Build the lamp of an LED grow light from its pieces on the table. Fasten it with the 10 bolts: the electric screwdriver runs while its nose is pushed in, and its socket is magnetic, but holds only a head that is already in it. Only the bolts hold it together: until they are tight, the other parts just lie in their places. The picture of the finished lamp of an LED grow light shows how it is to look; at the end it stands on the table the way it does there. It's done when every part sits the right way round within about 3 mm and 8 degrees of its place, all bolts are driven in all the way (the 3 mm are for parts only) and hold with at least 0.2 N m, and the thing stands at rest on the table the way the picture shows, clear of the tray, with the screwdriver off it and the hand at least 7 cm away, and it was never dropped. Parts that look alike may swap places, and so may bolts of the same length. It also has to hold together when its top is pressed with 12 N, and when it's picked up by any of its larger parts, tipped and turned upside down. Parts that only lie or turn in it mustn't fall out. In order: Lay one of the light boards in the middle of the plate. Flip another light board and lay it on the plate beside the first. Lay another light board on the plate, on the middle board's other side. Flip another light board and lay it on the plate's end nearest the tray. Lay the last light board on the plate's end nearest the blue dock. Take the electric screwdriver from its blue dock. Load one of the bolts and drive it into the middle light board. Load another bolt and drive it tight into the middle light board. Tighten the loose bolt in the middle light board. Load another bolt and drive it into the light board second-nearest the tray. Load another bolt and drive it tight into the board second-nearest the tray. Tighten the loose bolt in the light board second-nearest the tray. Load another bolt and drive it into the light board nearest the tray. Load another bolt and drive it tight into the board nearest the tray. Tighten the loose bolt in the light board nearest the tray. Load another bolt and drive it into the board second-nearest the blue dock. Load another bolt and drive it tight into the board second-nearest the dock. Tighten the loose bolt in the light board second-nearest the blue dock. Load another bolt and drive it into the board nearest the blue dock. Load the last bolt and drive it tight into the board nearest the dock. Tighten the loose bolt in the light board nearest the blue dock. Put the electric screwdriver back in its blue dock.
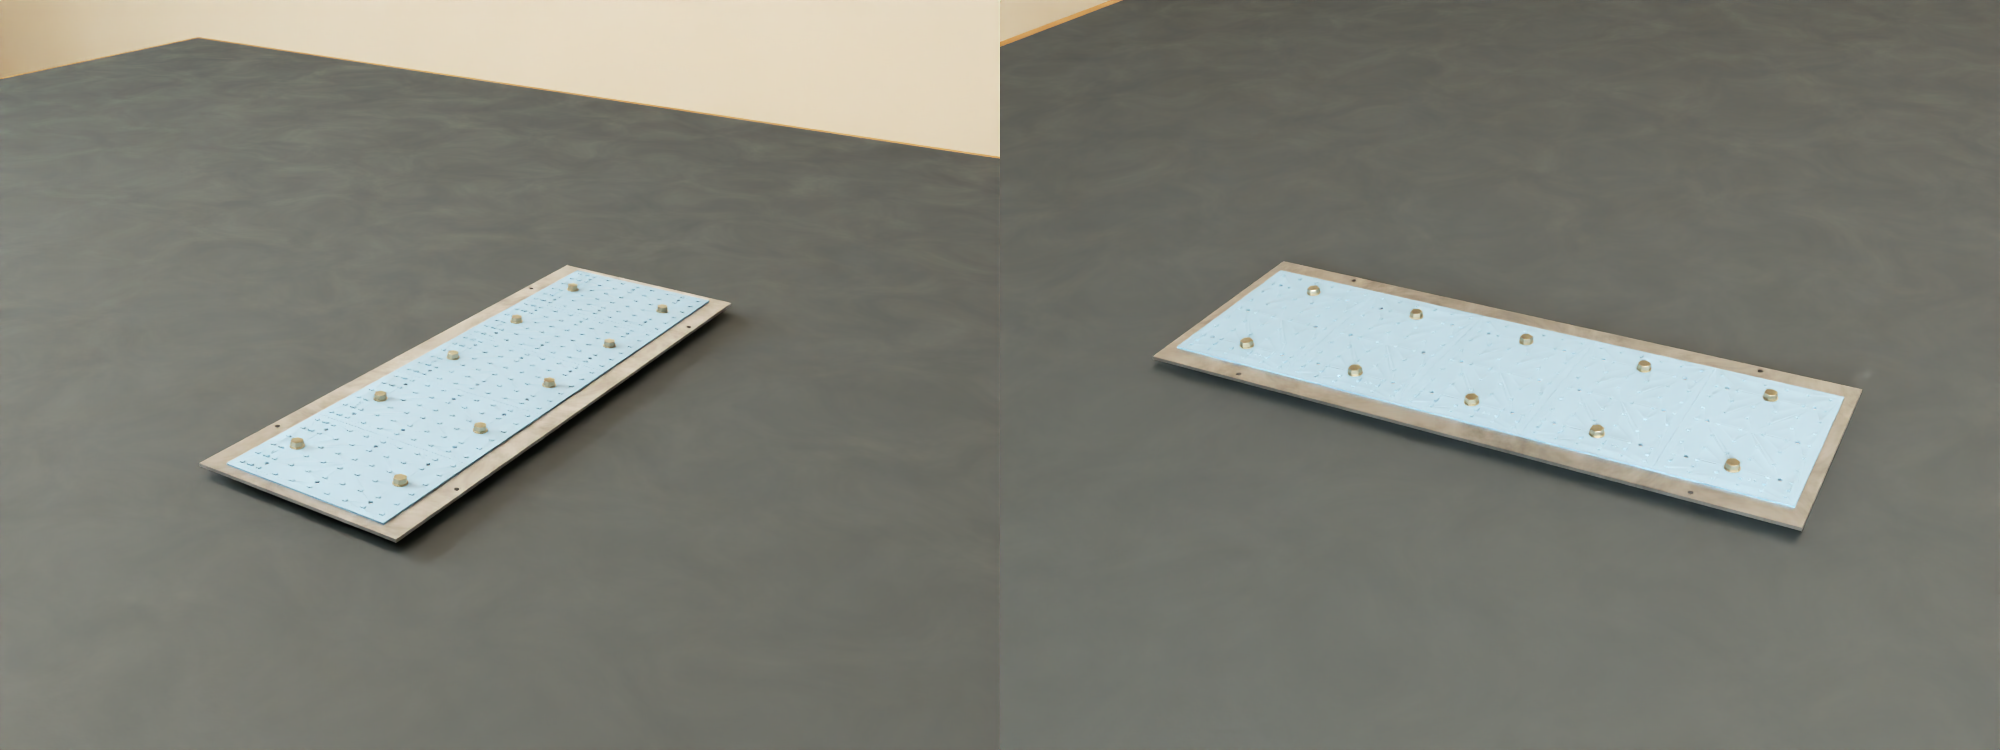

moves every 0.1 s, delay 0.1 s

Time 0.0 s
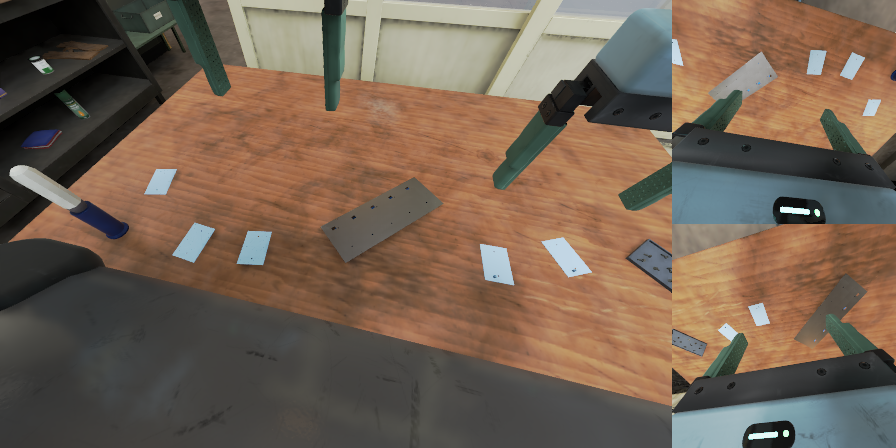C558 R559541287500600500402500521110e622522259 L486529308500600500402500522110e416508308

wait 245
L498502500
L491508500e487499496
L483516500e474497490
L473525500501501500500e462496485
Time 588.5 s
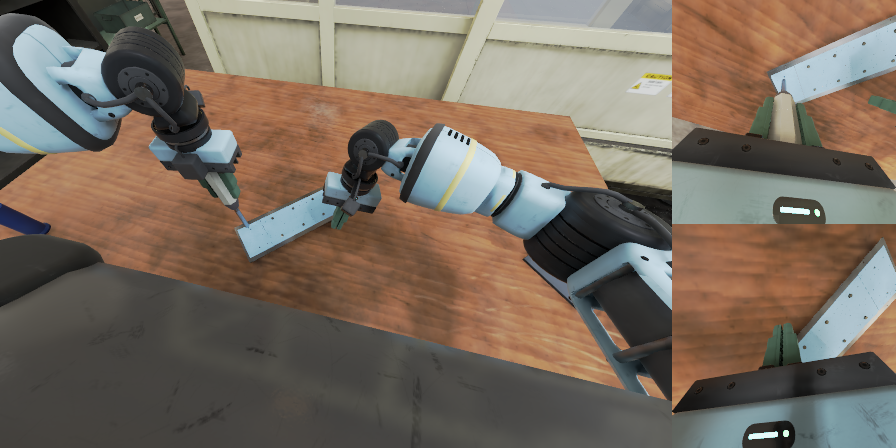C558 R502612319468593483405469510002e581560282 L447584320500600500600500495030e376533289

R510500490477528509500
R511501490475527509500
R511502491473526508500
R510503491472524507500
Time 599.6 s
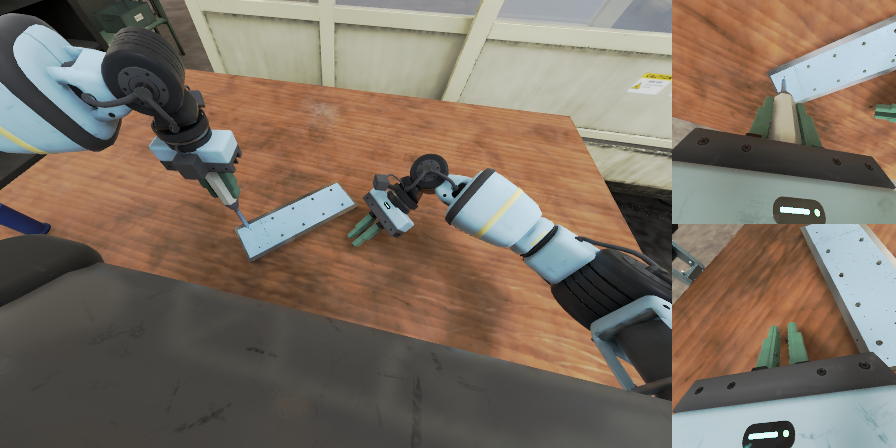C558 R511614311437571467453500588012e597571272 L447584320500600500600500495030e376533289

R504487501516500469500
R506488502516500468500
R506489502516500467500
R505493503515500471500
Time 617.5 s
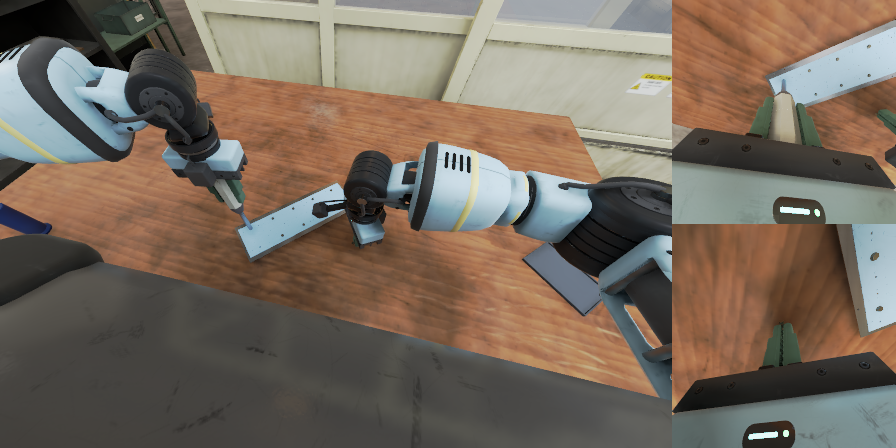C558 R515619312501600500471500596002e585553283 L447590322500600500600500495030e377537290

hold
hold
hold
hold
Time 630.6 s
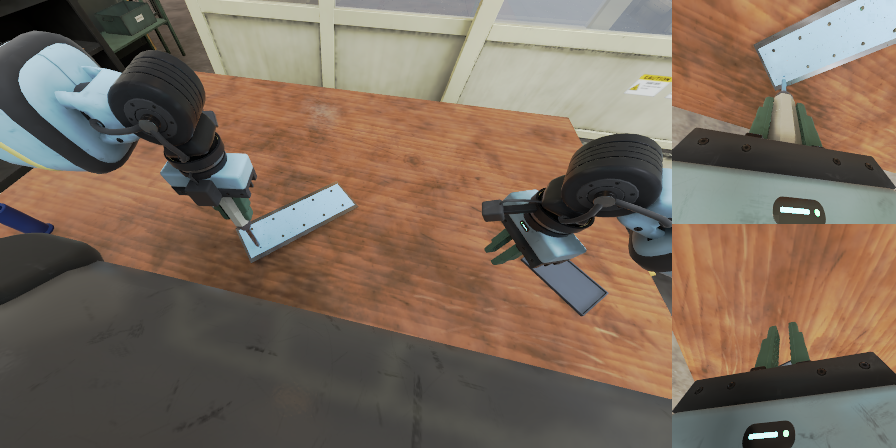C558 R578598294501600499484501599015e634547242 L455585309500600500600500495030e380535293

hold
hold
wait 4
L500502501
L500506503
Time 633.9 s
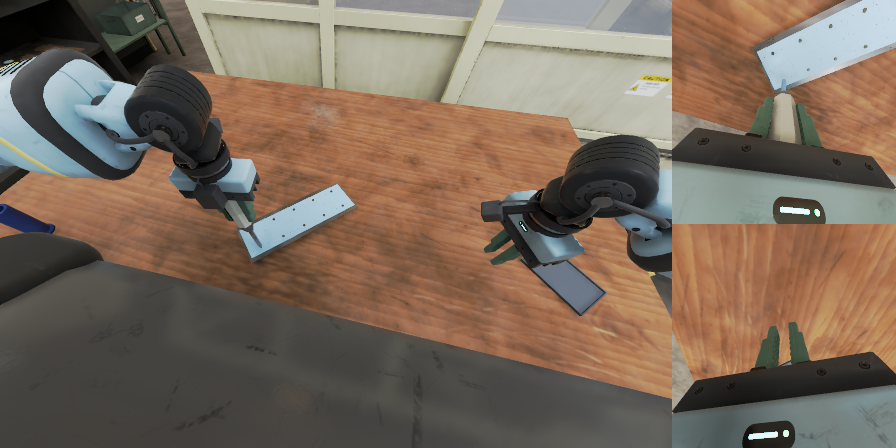C558 R578599294501600499484501599015e634547242 L455589310500600500600500495030e380539293

L500503499
hold
L500500500
hold
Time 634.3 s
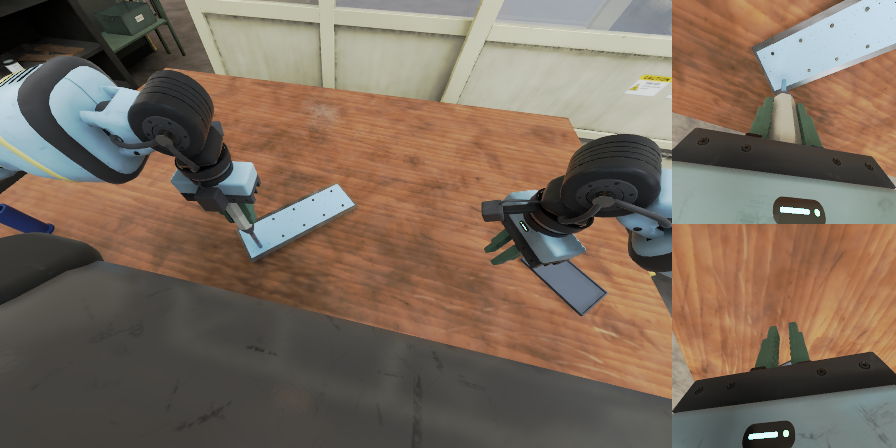C558 R578598294501600499484501599015e634547242 L455590310500600500600500495030e380540293

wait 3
L500501500
L500504500e500507500
L500508500
L500509500
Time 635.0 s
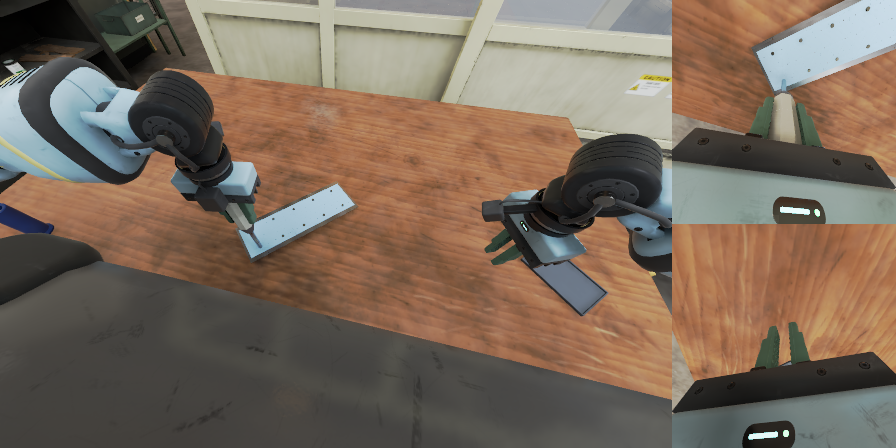C558 R578598294500600499484501599015e634547242 L455590310500600500600500495030e380541293

hold
hold
hold
hold
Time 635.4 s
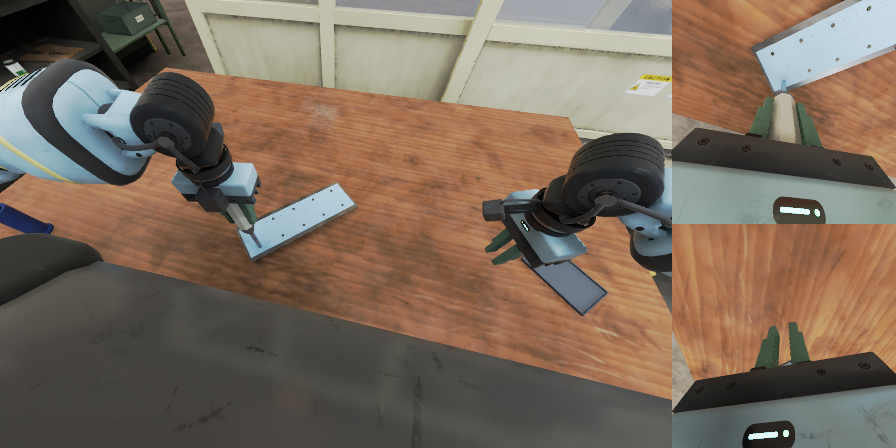C558 R578598294500600499484501599015e634547243 L455591310500600500600500495030e380542293

hold
hold
hold
hold
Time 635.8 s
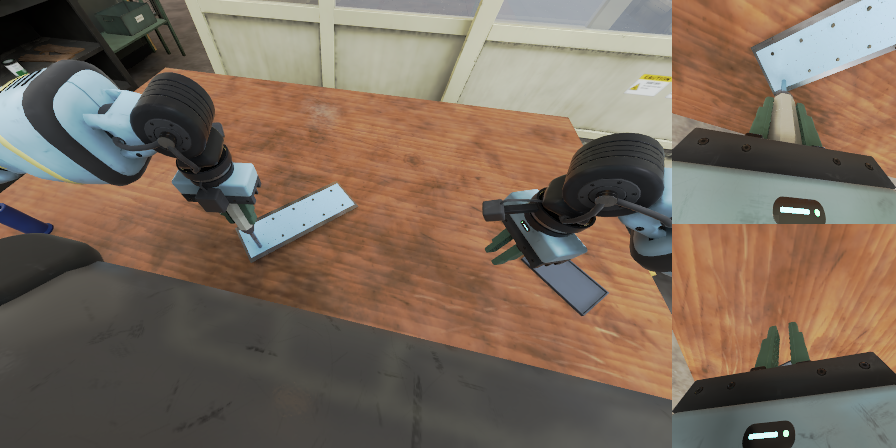C558 R578598294500600499484501599015e634547243 L455591310500600500600500495030e380542293

hold
hold
hold
hold
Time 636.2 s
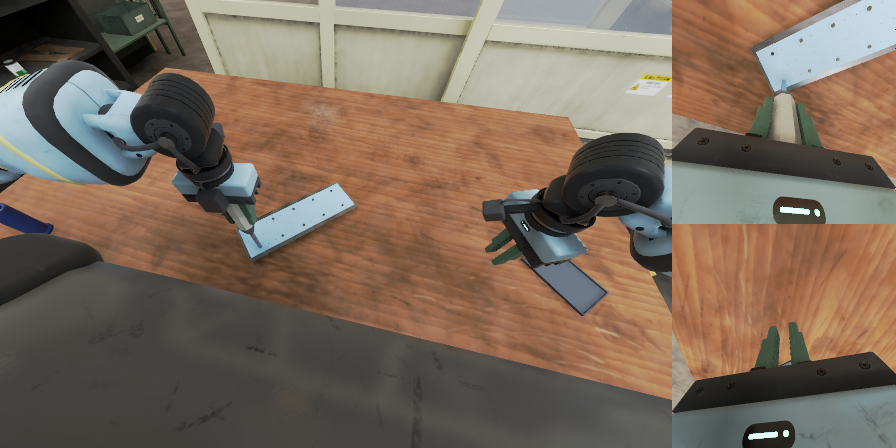C558 R578598294500600499484501599015e634547242 L455591310500600500600500495030e380542293

hold
hold
hold
hold
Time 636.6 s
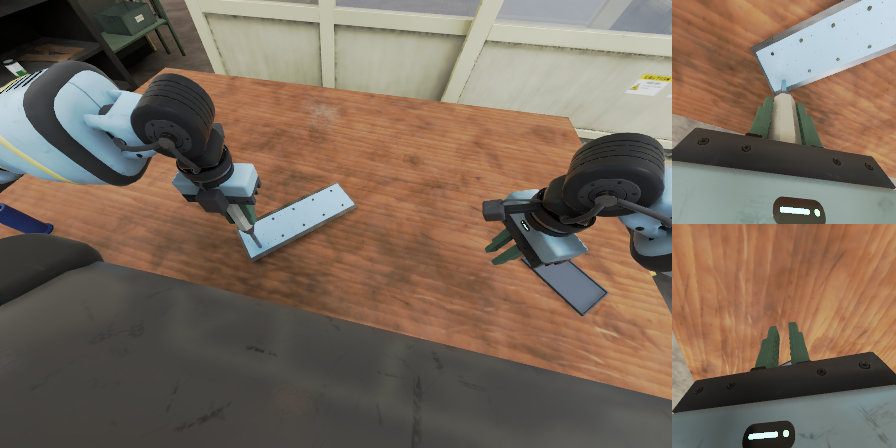C558 R578598294501600499484501599015e634547242 L455591310500600500600500495030e380542293

hold
hold
hold
hold
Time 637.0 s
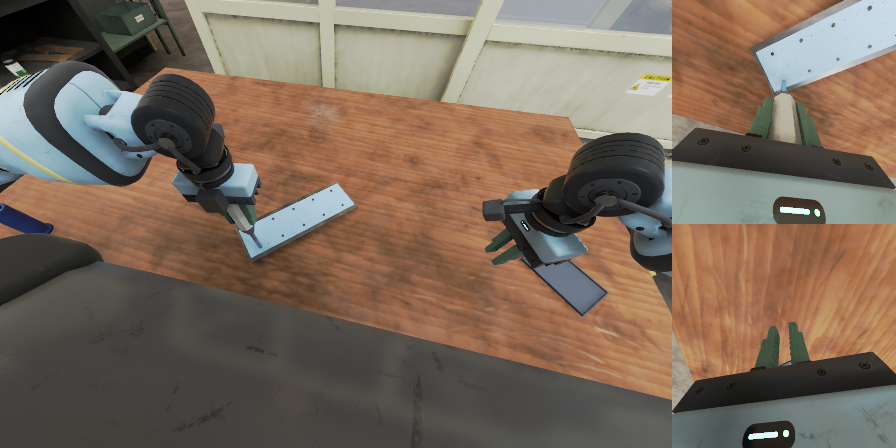C558 R578598294501600499484501599015e634547242 L455591310500600500600500495030e380542293

hold
hold
hold
hold
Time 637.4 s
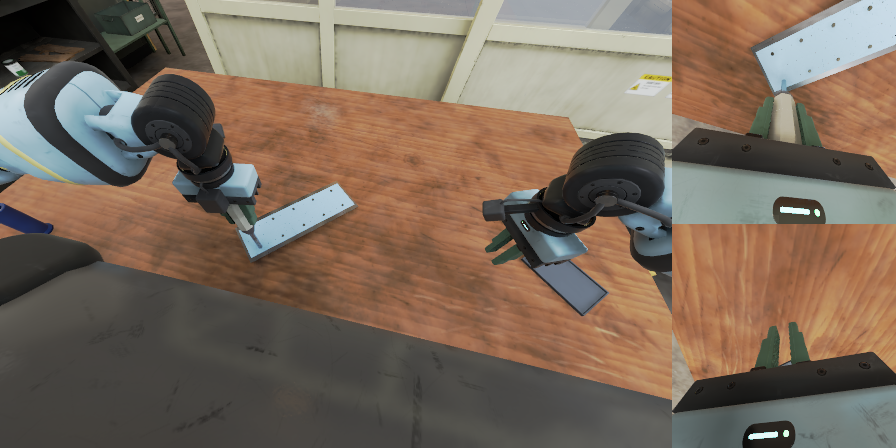C558 R578598294501600499484501599015e634547242 L455591310500600500600500495030e380542293

hold
hold
hold
hold
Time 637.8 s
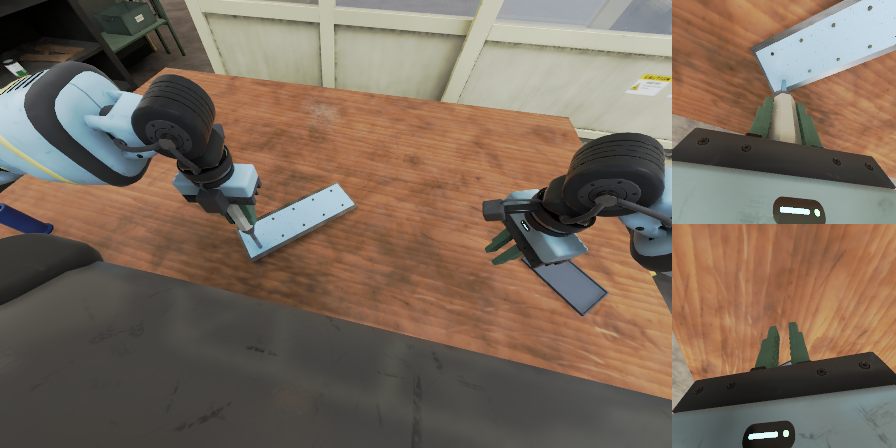C558 R578598294501600499484501599015e634547242 L455591310500600500600500495030e380542293

hold
hold
hold
hold
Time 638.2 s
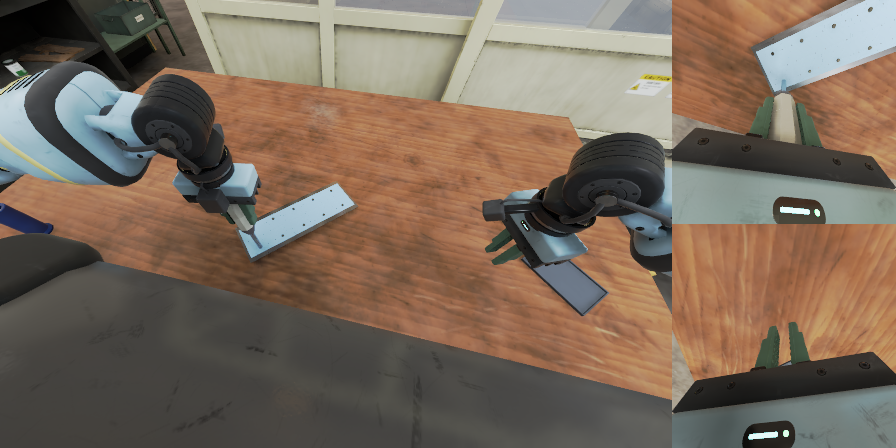C558 R578598294500600499484501599015e634547242 L455591310500600500600500496030e380542293

hold
hold
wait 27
L498502501498500498500
L495499503496500495500
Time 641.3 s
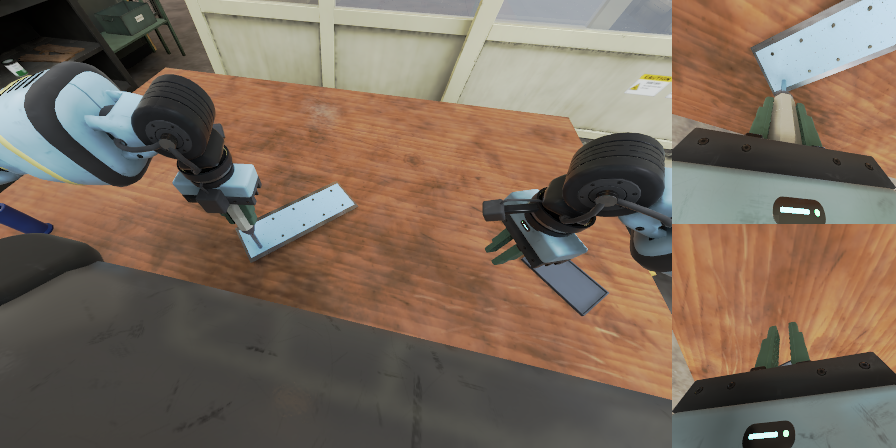C558 R578598294500600499484501599015e634547242 L455591310500600500600500495030e379542293

L491499505494500491500
L487502507492500488500
L486503508491500486500
L485504509490500485500
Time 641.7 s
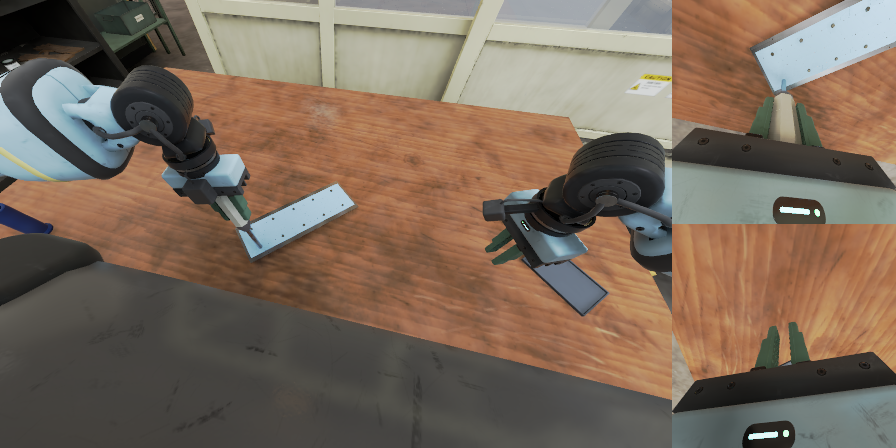C558 R578598294500600499484501599015e635547242 L452590312512599492599487496030e374542287

L486505509490500485500
L486506508491500486500
L489505507492500489500
L491503505494500491500
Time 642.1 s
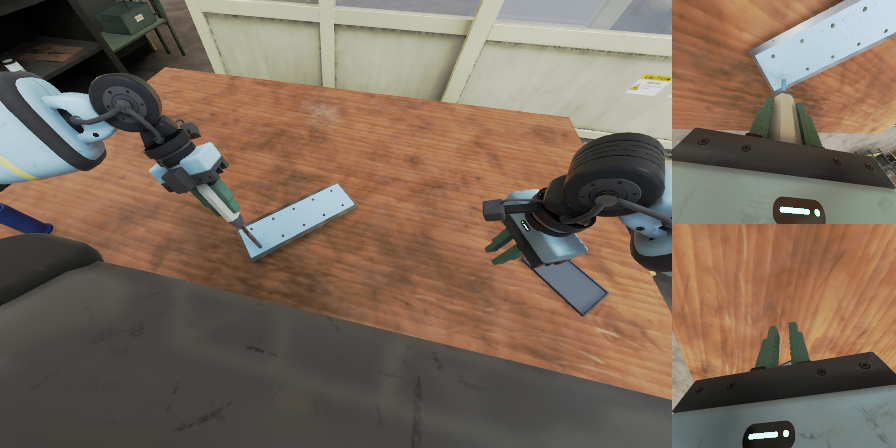C558 R578598294501600499484501599015e635547242 L445592316534592478594465499030e368543278

L495499503496500494500
L498496501
L500490501501500502500
L501482502504500506500
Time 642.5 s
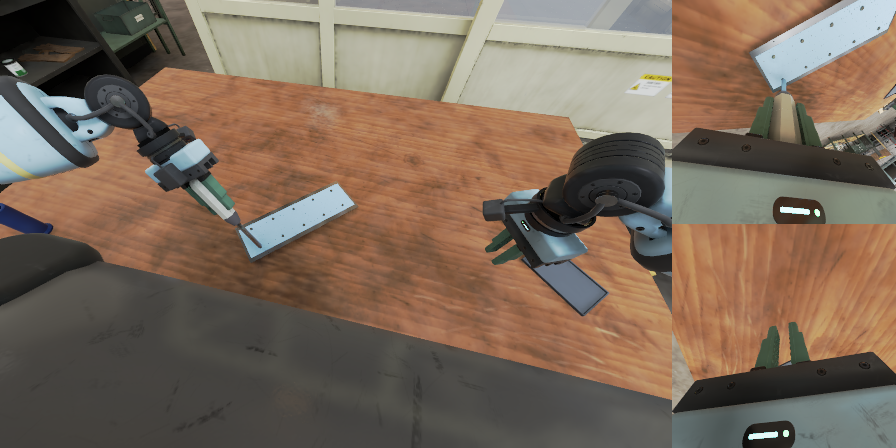C558 R578598294501600499484501599015e635547242 L443593318542586472590457502030e367543276

L504476505509500513500
L507474508514500521500
L510481508516500524500
L510492506515500522500
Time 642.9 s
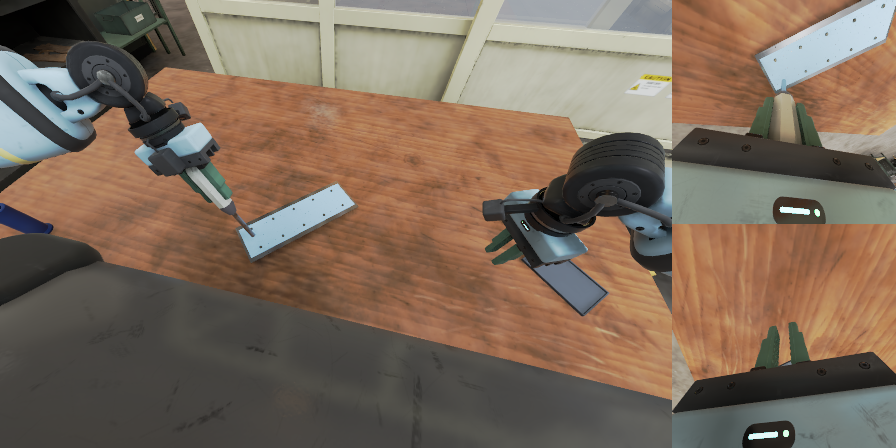C558 R578598294501600499484501599015e635547242 L445583320520597487598480497030e372540285

L507501503510500515500e517495519
L504507500505500508500
L502508499
hold
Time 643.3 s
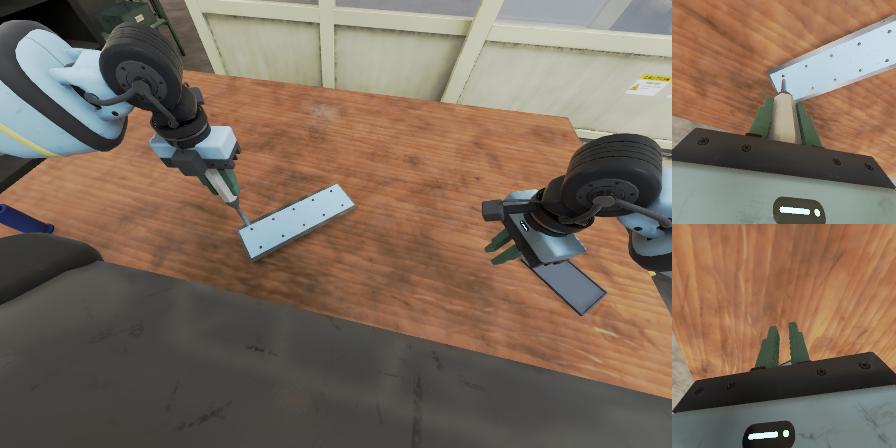C558 R578598294501600499484501599015e634547242 L447585321500600500600500495030e377540290

hold
hold
hold
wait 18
L500502501
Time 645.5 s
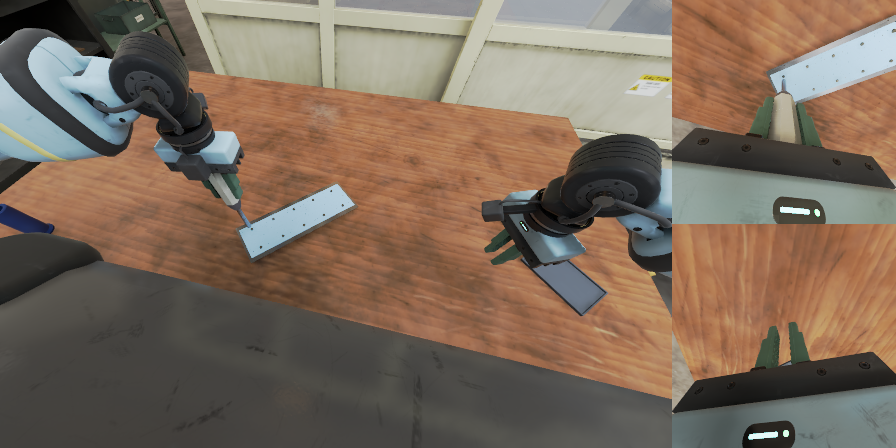C558 R578598294501600499484501599015e634547242 L448585321500600500600500495030e377540290

L499507502
L499511503
L499508502
L500503501
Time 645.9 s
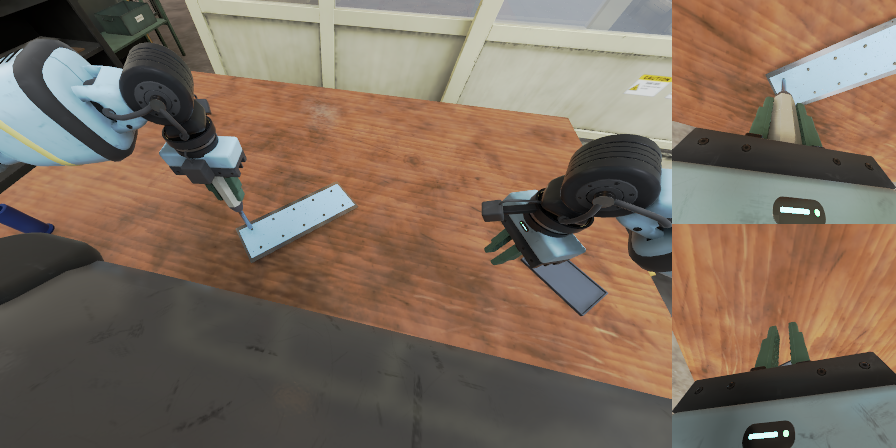C558 R578598294501600499484501599015e634547242 L447589322500600500600500495030e377541290

hold
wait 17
L500501500
L500505500
L500509500
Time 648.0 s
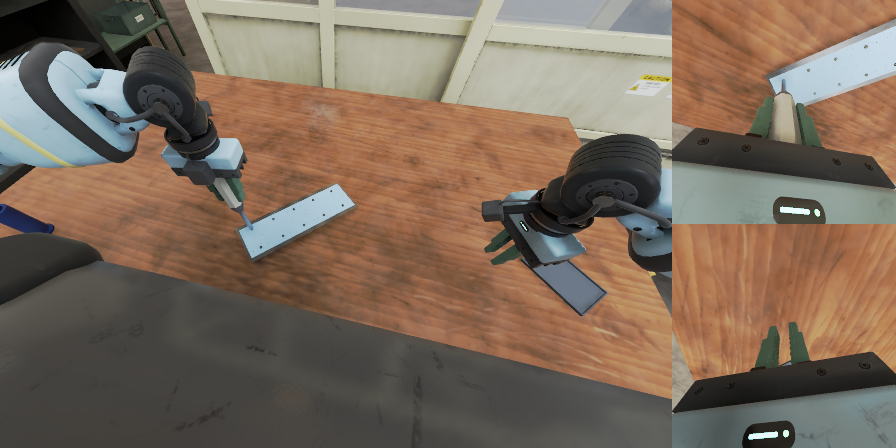C558 R578598294501600499484501599015e634547242 L447589322500600500600500495030e377542290

L500509500
hold
hold
L500504500
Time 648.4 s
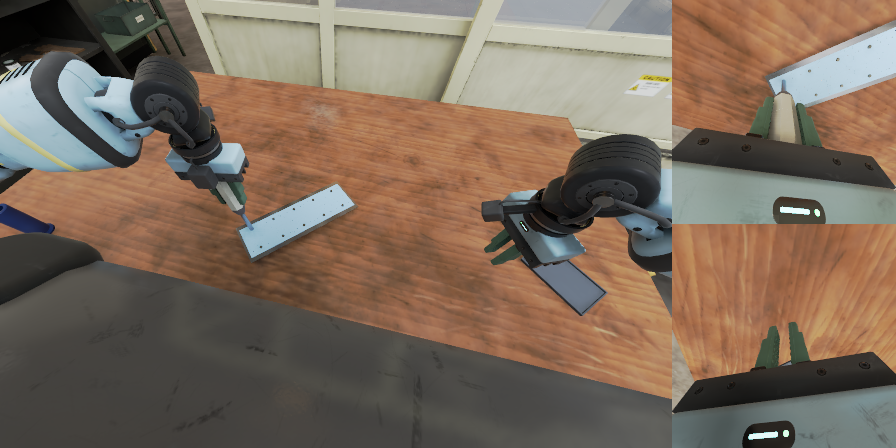C558 R578598294500600499484501599015e634547243 L447591322500600500600500495030e377542290

hold
hold
hold
hold
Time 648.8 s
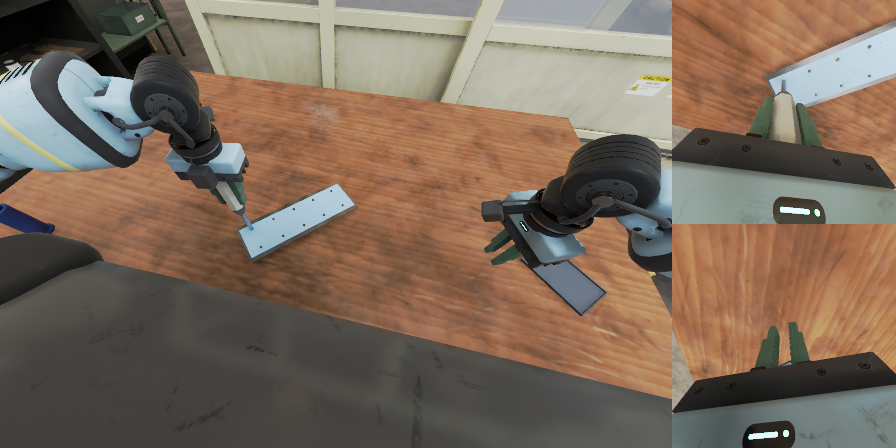C558 R578598294500600499484501599015e634547243 L447591322500600500600500495030e377542290

hold
hold
hold
hold
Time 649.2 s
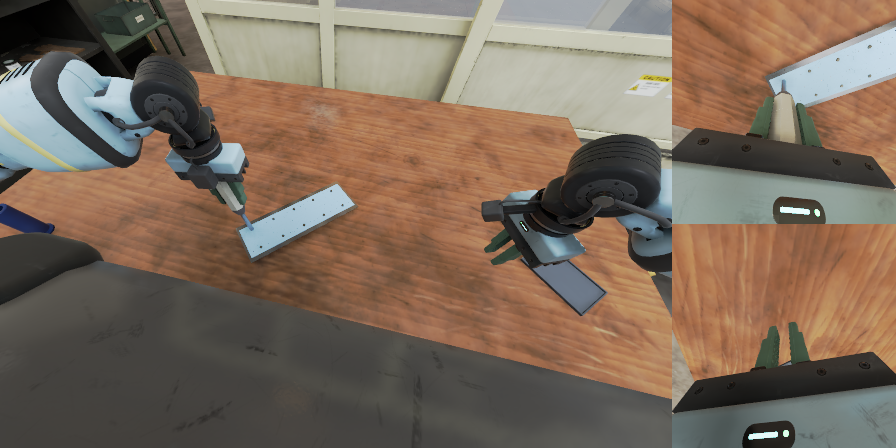C558 R578598294500600499484501599015e634547243 L447592322500600500600500495030e377542290

hold
hold
hold
hold
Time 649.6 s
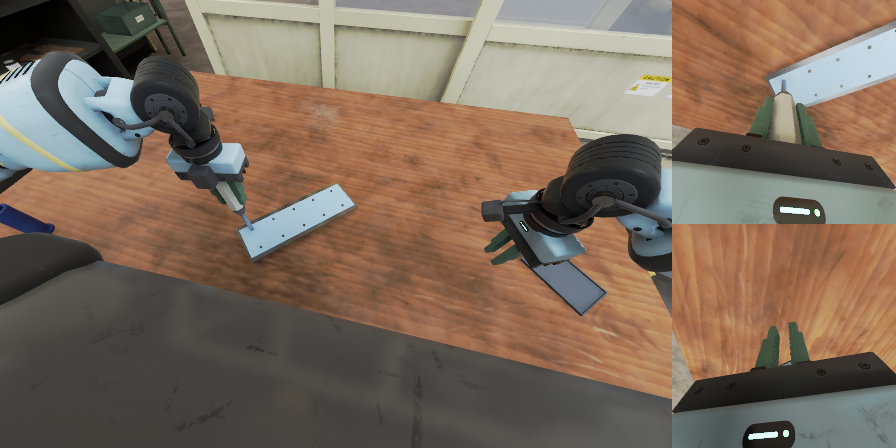C558 R578598294500600499484501599015e634547243 L447592322500600500600500496030e377542290

hold
hold
hold
hold
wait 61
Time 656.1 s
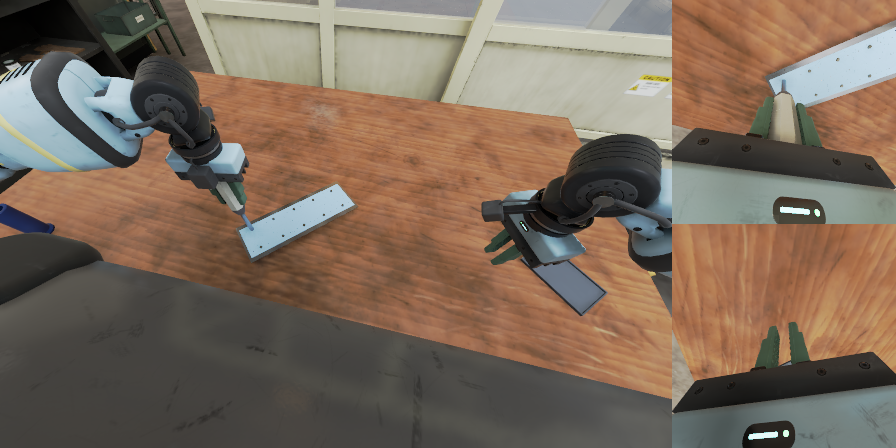C558 R578598294501600499484501599015e634547243 L447592322500600500600500495030e377542290

hold
hold
hold
hold
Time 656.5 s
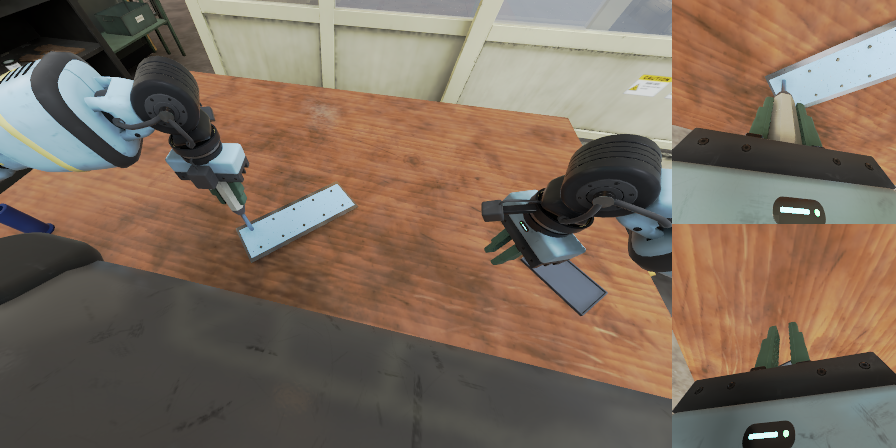C558 R578598294501600499484501599015e634547243 L447592322500600500600500495030e377542290

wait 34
L499502502498500499500
L497500505494500497500
L496500509490500495500
L495502513487500494500
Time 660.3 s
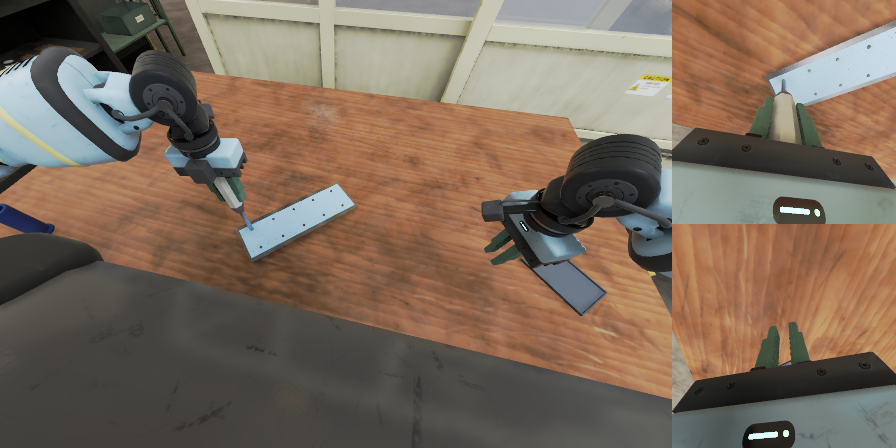C558 R578598294501600499484501599015e634547242 L446591324503600494600497496030e377542290

L494503515485500494500
L493504516484500493500
L492505516485500492500
L493505515485500493500
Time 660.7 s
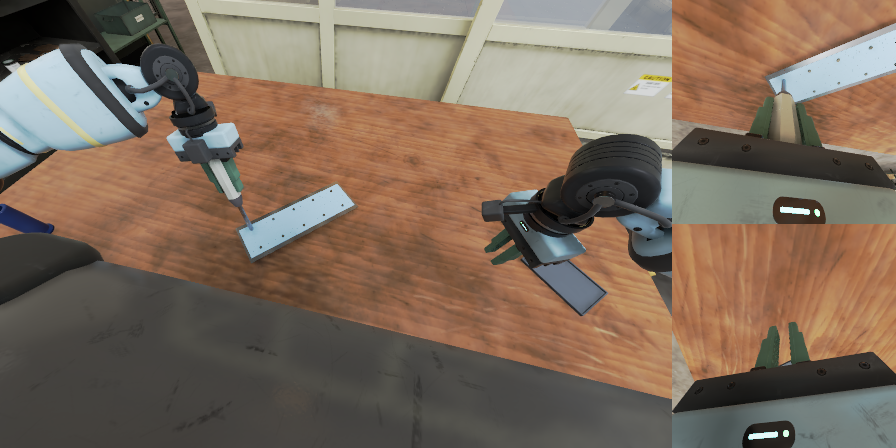C558 R578598294501600499484501599015e634547242 L443592331513595472599486498030e380544293

L494504512487500494500
L495502510490500496500
L497499506494500497500
L498496502
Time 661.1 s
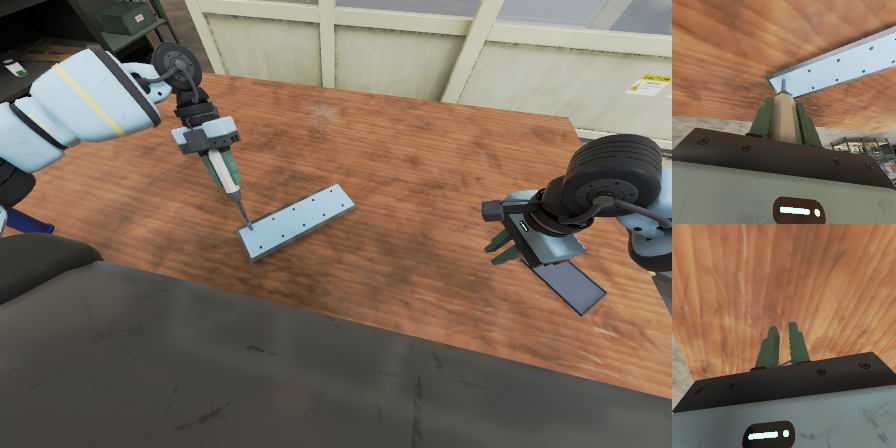C558 R578598294501600499484501599015e634547242 L441594336521587455597477501030e385547297

L499490501501500500500
L499482501502500501500
L497473497505502502500
L494466488509503503500
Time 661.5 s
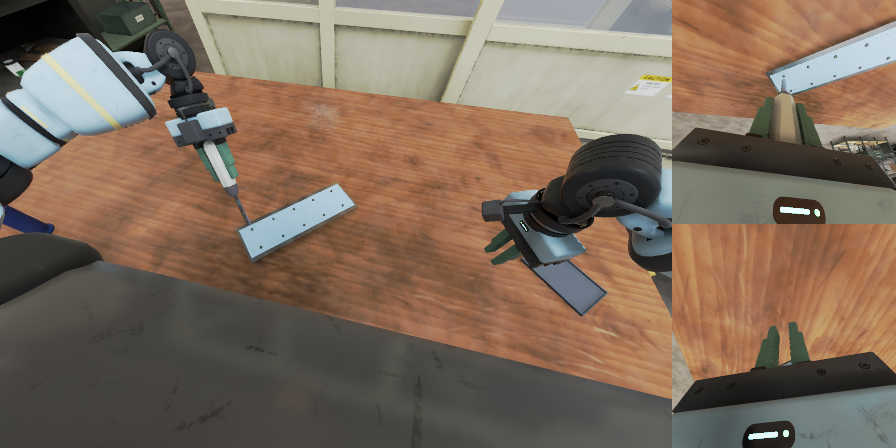C558 R578598294501600499484501599015e634547242 L440588336520588457598478500030e385545297

L490463480512504503500
L488465473514505504500
L487467470514505505500
L487468469514505505500
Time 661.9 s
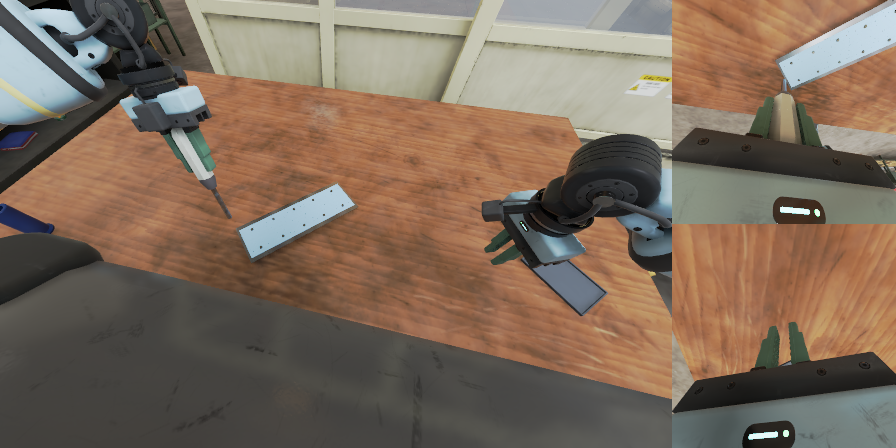C558 R578598294500600499484501599015e635547242 L436573327512596474598485490030e376539290

L486468468513505505500
L485469468513505505500
L485473472511504505500
L488478479507503504500
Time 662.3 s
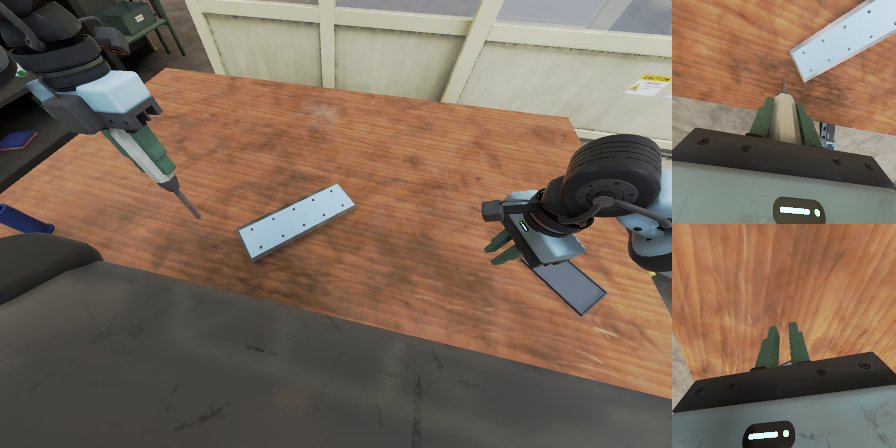C558 R578598294500600499484501599015e634547242 L430560313503600494598495481030e368534279

L491482486504502502500
L493487492502501501500
L495492496501501501500
L499496498
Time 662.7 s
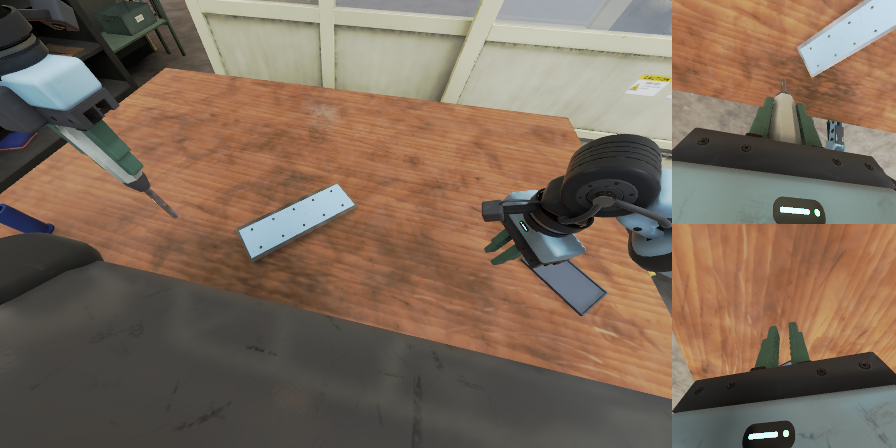C558 R578598294501600499484501599015e634547242 L426553307500600500598500478030e365531273

hold
hold
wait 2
B500501500
B500504500
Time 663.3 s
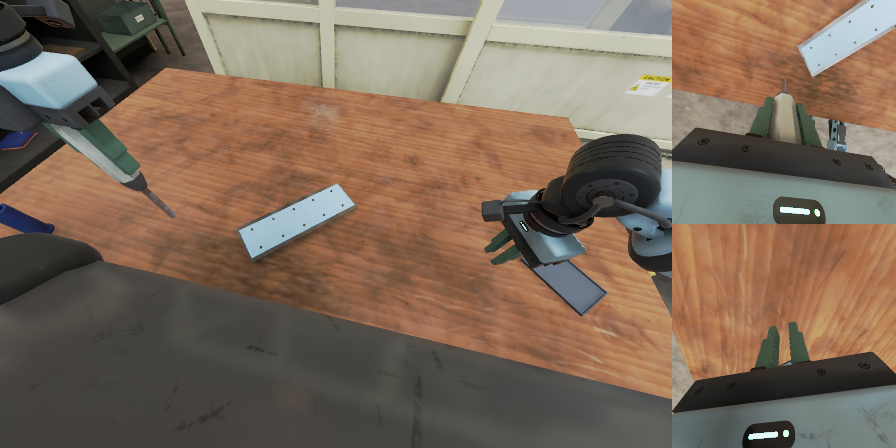C558 R578598294500600499484501599015e634547242 L426553307500600500597500478030e365531274

B499507500
B499510500
B499513500
B498516500
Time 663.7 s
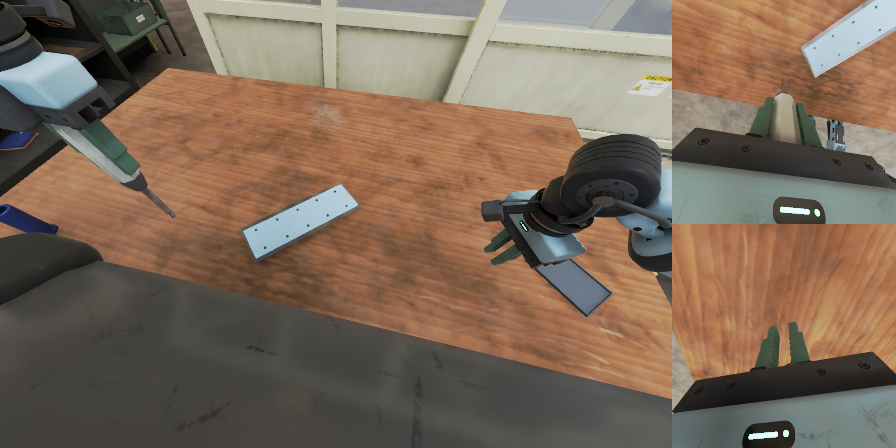C558 R578598294500600499484501599015e635547242 L426553307500600500597500478030e365531274

B498518500
B498520500
B497523500
B497526500
